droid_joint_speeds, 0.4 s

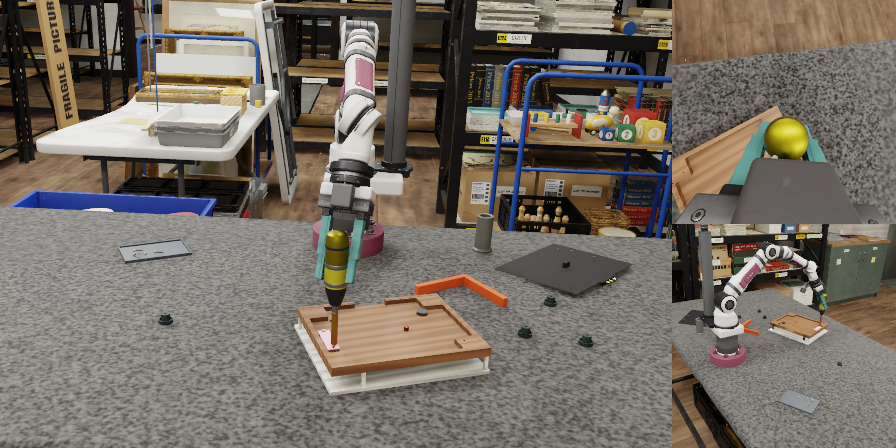R joints -2 41 77 -22 43 12, 587 -7 176, 44 -10 -89, -23 -97 0, 37. Camera 1596 27 608, -94 -3 -33, -5 100 4

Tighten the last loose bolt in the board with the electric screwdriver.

[0.14, -0.02, 0.04, 0.64, -0.10, -1.18, 0.99]
